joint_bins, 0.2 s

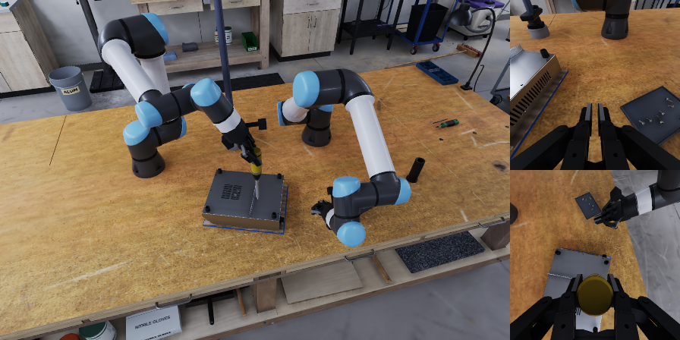R joints 22 0 102 120 66 -53, 482 -3 326, 11 48 -87, 98 -20 1, 36. L joints 6 46 68 55 91 -2, 554 236 94, -85 12 -52, 15 99 -1, 8. Camera 1235 -185 999, -71 17 -69, 25 97 -2

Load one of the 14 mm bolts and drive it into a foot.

111 111 144 120 123 110 78 133 110 151 162 148 107 27
